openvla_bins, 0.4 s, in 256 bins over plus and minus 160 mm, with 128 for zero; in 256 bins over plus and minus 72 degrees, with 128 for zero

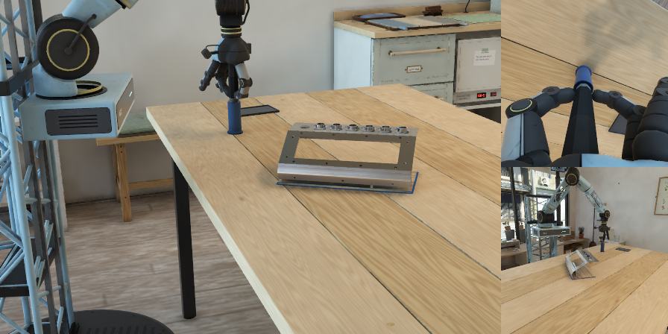R -52 -210 2191, 2 95 31, -57 -24 79, 28, tips 0 -28 158, 30 124 157, 0 23 160, -30 125 157. Camera 579, -3 -95 -31

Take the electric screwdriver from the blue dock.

128 128 128 128 128 128 12 128 138 123 128 122 134 128 113 120 128 121 133
